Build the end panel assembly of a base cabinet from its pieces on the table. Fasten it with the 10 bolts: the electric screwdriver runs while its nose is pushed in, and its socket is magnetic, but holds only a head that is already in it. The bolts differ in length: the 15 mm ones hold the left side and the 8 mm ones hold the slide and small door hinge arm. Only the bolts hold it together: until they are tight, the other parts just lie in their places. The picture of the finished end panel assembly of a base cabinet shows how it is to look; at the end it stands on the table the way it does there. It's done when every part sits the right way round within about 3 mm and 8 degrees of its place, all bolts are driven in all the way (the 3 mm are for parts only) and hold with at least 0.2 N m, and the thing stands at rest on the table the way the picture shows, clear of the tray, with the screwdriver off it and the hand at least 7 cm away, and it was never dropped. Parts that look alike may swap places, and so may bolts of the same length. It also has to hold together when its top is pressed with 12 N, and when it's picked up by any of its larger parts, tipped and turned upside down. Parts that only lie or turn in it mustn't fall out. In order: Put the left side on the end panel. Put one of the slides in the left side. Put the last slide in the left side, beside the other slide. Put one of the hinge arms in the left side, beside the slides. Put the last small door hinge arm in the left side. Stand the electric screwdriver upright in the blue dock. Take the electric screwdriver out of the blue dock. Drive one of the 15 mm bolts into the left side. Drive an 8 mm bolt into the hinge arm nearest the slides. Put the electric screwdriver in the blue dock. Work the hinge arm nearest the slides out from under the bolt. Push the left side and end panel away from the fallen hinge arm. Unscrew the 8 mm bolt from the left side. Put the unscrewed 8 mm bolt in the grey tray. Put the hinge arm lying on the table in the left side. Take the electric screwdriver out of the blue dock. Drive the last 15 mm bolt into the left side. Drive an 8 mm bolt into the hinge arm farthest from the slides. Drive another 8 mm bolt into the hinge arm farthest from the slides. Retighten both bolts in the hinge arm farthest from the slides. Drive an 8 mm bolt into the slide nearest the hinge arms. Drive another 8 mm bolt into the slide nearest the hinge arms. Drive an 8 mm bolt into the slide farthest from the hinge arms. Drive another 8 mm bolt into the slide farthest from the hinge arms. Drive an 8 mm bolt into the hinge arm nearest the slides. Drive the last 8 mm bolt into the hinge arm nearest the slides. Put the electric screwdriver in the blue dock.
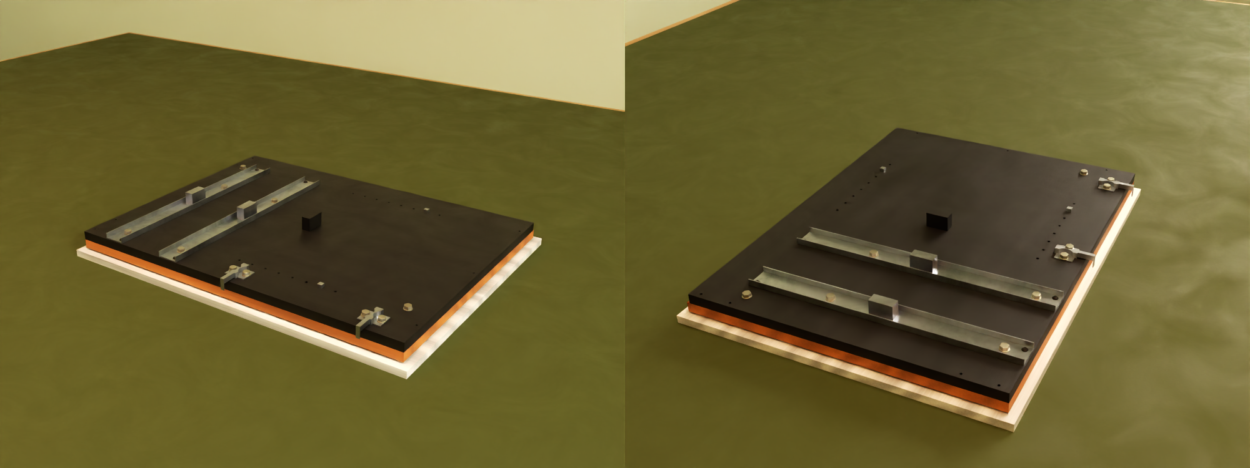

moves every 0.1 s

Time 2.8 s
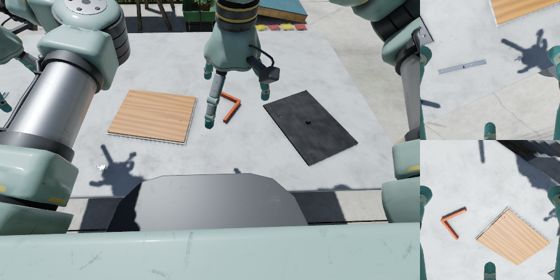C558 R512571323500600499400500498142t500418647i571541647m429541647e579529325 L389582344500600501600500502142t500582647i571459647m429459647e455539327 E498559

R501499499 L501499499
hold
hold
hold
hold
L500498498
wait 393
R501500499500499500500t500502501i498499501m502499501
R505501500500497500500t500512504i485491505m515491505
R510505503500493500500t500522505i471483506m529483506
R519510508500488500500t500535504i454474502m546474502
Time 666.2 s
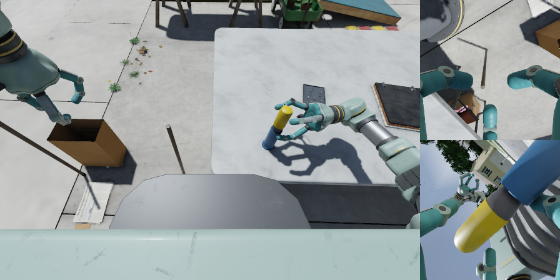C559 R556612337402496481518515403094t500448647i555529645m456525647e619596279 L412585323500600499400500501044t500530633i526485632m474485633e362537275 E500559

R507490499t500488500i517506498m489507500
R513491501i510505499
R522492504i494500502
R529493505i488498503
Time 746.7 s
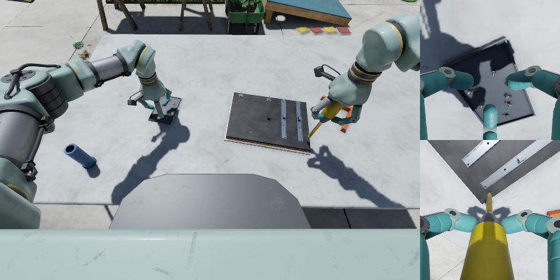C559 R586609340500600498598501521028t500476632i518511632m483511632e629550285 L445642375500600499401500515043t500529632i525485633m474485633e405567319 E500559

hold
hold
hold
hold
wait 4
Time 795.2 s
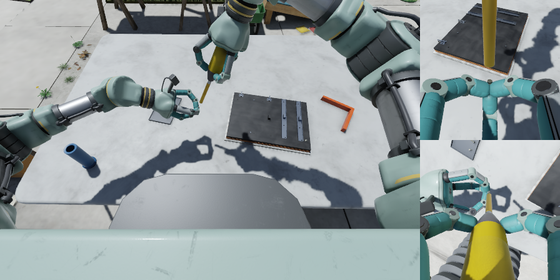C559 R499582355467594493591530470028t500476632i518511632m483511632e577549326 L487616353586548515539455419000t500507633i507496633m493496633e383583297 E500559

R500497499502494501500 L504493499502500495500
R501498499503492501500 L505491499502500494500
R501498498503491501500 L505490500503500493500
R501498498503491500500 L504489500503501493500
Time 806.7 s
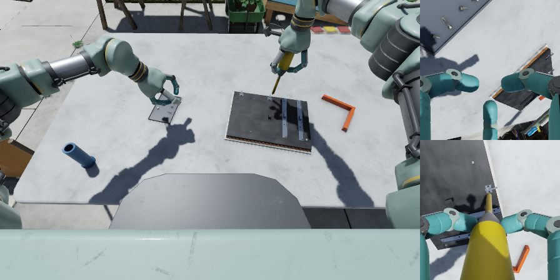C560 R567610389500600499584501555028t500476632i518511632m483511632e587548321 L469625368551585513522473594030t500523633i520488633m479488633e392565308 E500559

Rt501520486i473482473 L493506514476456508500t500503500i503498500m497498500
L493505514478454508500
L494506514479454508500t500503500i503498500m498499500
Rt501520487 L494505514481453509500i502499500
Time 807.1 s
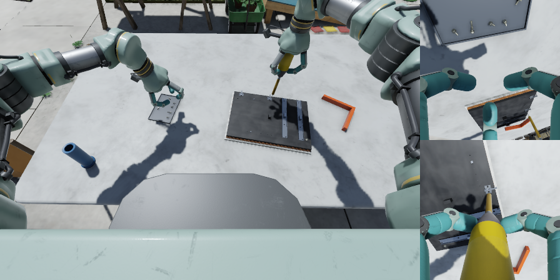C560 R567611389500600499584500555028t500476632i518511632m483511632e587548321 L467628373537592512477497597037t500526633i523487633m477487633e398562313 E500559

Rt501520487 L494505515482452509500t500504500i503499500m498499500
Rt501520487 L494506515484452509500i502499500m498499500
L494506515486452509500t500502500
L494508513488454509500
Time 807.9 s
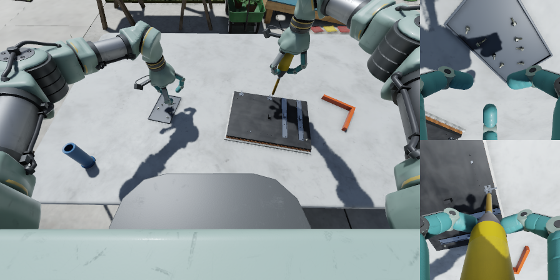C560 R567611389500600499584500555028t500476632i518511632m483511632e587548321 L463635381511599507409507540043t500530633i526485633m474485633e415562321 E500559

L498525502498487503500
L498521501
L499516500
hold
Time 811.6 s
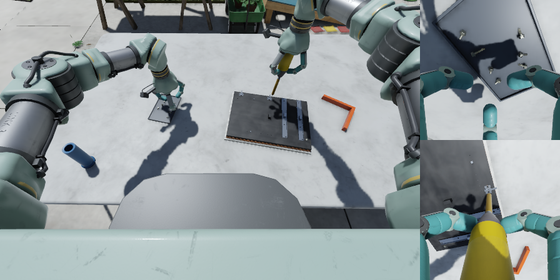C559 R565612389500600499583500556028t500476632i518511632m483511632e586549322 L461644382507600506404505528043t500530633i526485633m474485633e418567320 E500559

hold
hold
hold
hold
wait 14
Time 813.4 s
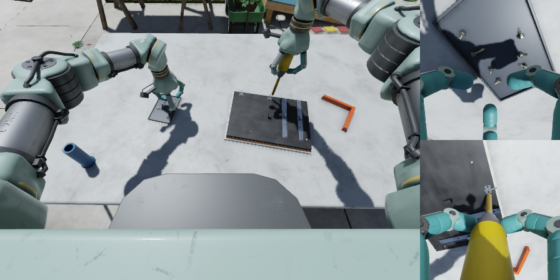C559 R565612389500600499583500556028t500476632i518511632m483511632e586549322 L461644382507600506404505528043t500530633i526485633m474485633e418567320 E500559

hold
hold
hold
hold
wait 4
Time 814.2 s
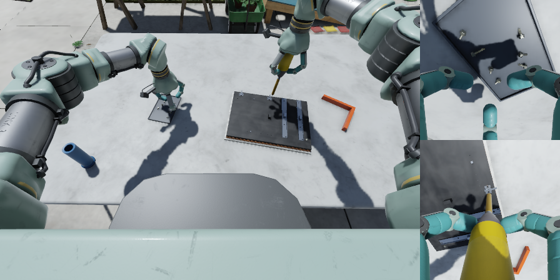C559 R565612389500600499583500556028t500476632i518511632m483511632e586549322 L461644382507600506404505528043t500530633i526485633m474485633e418567320 E500559

hold
hold
hold
hold
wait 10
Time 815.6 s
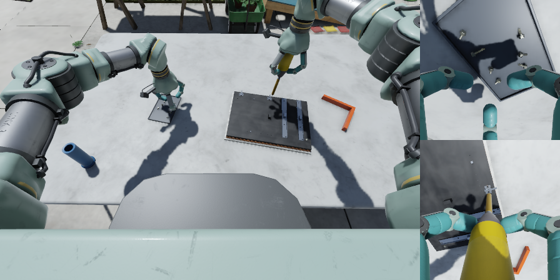C559 R565612389500600499583500556028t500476632i518511632m483511632e586549322 L461644382507600506404505528043t500530633i526485633m474485633e418567320 E500559

hold
hold
hold
hold
hold
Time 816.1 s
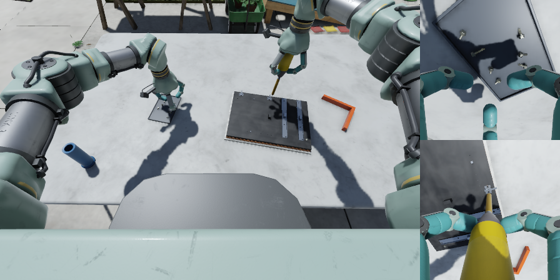C559 R565612389500600499583500556028t500476632i518511632m483511632e586549322 L461644382507600506404505528043t500530633i526485633m474485633e418567320 E500559

hold
hold
hold
hold
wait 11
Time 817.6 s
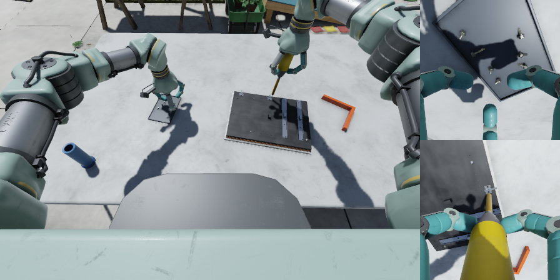C559 R565612389500600499583500556028t500476632i518511632m483511632e586549322 L461644382507600506404505528043t500530633i526485633m474485633e418567320 E500559

hold
hold
hold
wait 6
R500500497
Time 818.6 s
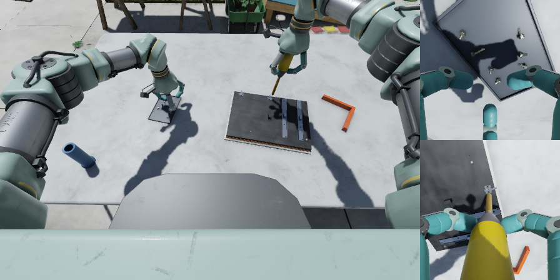C559 R565612389500600499583500556028t500476632i518511632m483511632e586549322 L461644382507600506404505528043t500530633i526485633m474485633e418567320 E500559

R500502497
R501505496
R501505497501500500500
R500506497
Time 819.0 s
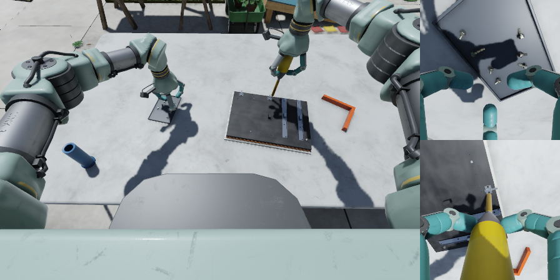C560 R567613388500600499584500555028t500476632i518511632m483511632e587549321 L462643383508600506405505529043t500530633i526485633m474485633e419567322 E500559

R500506497
R500505496
R500504497
R499502497
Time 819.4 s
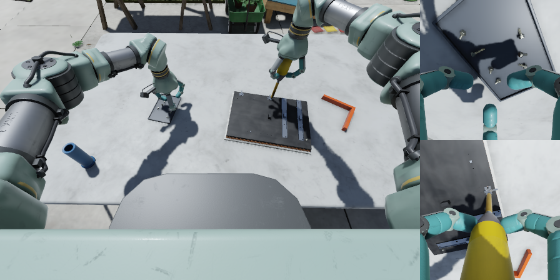C559 R566616389500600500583500556028t500476632i518511632m483511632e588551321 L461644382507600506404505528043t500530633i526485633m474485633e418567320 E500559

R499501498
R498500498
R500497498
R500498497
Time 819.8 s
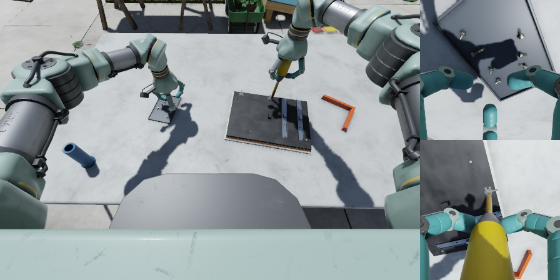C560 R567616388500600500584500555028t500476632i518511632m483511632e588551320 L462643383508600506405505529043t500530633i526485633m474485633e419567322 E500559

Rt501520487
Ri474482474
hold
hold
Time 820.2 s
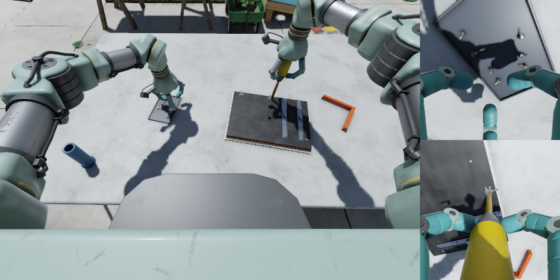C560 R567616388500600500584500555028t500476632i518511632m483511632e589551320 L462643383508600506405505529043t500530633i526485633m474485633e419567322 E500559

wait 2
R500499498
R499499498
R499499499
R498498499
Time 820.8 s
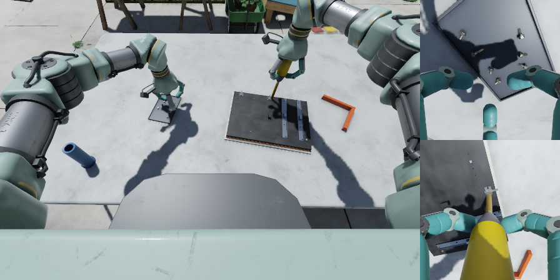C560 R567616388500600500584500555028t500476632i518511632m483511632e589551320 L462643383508600506405505529043t500530633i526485633m474485633e419567322 E500559

Rt501520486i474482473
Rt501520486
Rt501520486
R500496498i474482474
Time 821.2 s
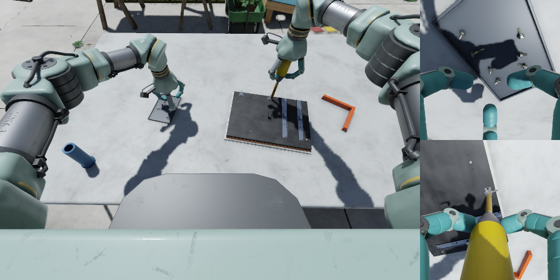C559 R565617389500600500583500556028t500476632i518511632m483511632e587552321 L461644382507600506404506528043t500530633i526485633m474485633e418567320 E500559

hold
R499496498
Ri474482473
hold
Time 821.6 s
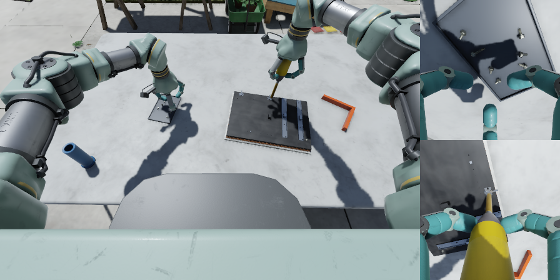C560 R566616388500600500584500555028t500476632i518511632m483511632e588551320 L462643383508600506405505529043t500530633i526485633m474485633e419567322 E500559

R498499499
Ri474482474
hold
R499498498
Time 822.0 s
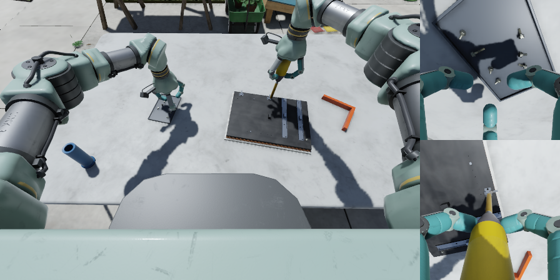C559 R565617389500600500583500556028t500476632i518511632m483511632e587552321 L461644382507600506404505528043t500530633i526485633m474485633e418567320 E500559

R499498498i474482473
hold
R500498497
R500498497i474482474
hold
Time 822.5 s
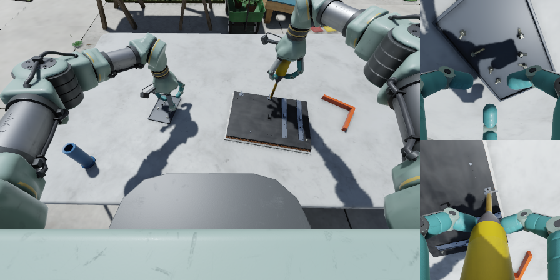C559 R565617389500600500583500556028t500476632i518511632m483511632e587552321 L461644382507600506404505528043t500530633i526485633m474485633e418567320 E500559

hold
Ri474482473
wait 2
Ri474482474e491490503
Le505502501
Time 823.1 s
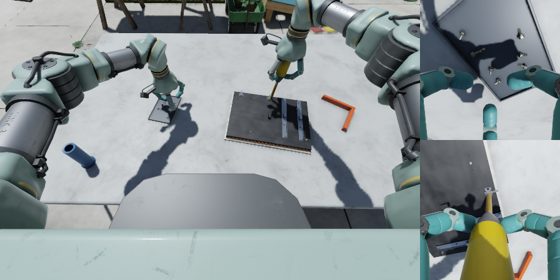C559 R565618389500600500583500556028t500476632i518511632m483511632e587552321 L461644382507600506404505528043t500530633i526485633m474485633e418568320 E500559

Ri474482473e492491503
hold
hold
Ri474482474
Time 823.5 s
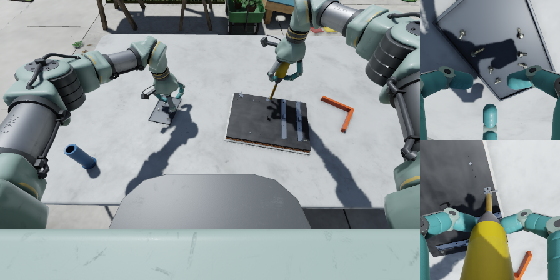C559 R565616390500600500583500556028t500476632i518511632m483511632e587548323 L461643384508600506404506528043t500530633i526485633m474485633e419566322 E500559

hold
hold
hold
Ri474482473
hold
hold
Ri474482474
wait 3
R500496497
R500495497
R499493497
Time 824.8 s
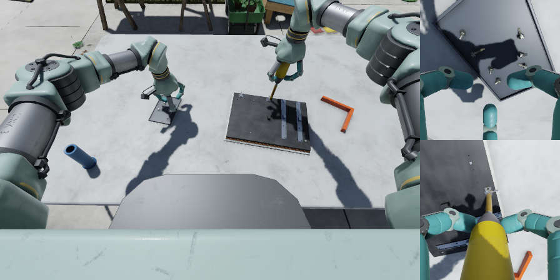C559 R565616390500600500583500556028t500476632i518511632m483511632e587548323 L461644384508600506404505528043t500530633i526485633m474485633e419566322 E500559

R497490498
R494488499
R492487500
R490487501
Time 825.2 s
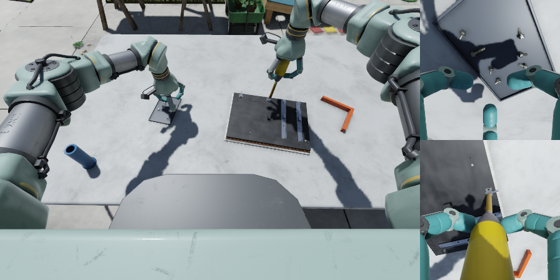C559 R564614391500600500583500556028t500476632i518511632m483511632e586547323 L461644384507600506404505528043t500530633i526485633m474485633e419566322 E500559

R491490500
R494493499
hold
hold
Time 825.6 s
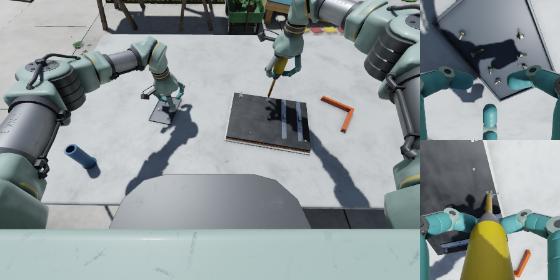C559 R562612391500600500583500556028t500476632i518511632m483511632e585546324 L461644384508600506404506528043t500530633i526485633m474485633e419566322 E500559

R500497498
hold
hold
hold
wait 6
